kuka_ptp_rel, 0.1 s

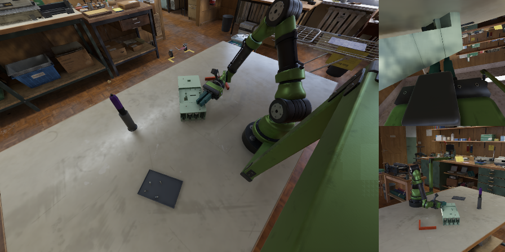R joints 38 45 18 120 31 90 -4, 322 80 88, 0 98 -21, -100 0 3, 13. Camera 31 449 536, 41 -41 -81, -71 -71 0

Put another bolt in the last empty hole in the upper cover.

PTP_REL {A1 0.46, A2 -0.98, A3 0.07, A4 0.07, A5 -0.67, A6 0.92, A7 0.34}
